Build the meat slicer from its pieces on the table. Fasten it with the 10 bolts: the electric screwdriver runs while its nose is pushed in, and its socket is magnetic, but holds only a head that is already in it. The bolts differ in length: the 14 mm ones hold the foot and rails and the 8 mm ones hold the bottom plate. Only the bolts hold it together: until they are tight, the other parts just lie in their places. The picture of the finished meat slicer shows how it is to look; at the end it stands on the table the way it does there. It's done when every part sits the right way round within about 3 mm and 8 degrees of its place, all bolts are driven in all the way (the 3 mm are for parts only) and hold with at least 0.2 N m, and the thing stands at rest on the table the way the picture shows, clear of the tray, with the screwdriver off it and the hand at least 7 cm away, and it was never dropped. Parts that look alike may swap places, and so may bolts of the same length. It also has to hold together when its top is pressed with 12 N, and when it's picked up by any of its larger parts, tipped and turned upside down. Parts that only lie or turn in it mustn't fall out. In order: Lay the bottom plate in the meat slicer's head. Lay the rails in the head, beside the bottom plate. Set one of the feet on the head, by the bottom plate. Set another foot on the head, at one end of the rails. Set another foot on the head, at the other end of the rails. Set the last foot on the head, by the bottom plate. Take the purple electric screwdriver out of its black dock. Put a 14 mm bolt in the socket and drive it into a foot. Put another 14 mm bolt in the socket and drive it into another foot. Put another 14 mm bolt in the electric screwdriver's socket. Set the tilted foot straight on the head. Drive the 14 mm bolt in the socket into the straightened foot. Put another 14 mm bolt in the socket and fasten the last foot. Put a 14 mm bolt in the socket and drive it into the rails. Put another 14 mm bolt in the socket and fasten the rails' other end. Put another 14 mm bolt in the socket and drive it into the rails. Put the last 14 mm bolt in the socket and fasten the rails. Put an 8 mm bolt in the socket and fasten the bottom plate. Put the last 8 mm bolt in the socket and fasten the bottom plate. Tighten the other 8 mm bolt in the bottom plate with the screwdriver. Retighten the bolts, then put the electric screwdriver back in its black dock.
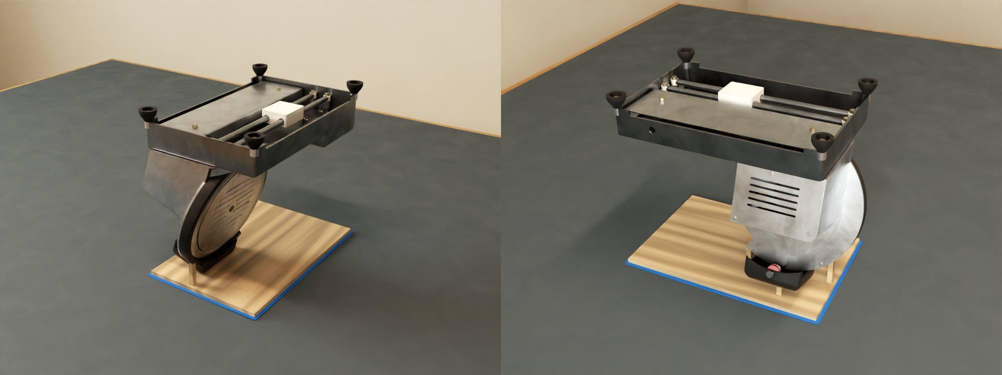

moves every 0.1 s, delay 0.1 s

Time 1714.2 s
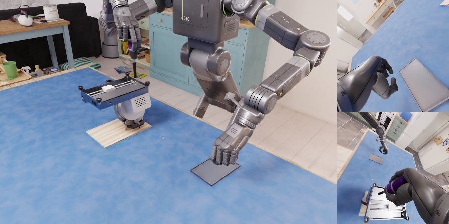C529 R465570500503600501542500409028t516527625i524570625m507569625r490543556l478542551e430566581 L541637417501600499582500557003t517467606i518440608m507457574r490460566l478460559e617565478

Ri497484495
hold
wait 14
Rt504533487
hold
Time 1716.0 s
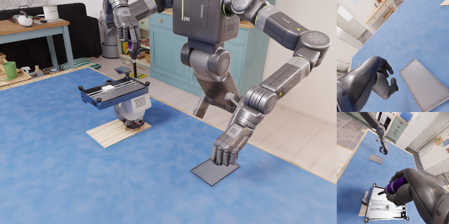C529 R465570500503600501542500409028t516527625i524570625m507569625r490543556l478542551e430566581 L541637417501600499582500557003t517467606i518440608m507457574r490460566l478460559e617565478

hold
hold
Rt502533487
hold
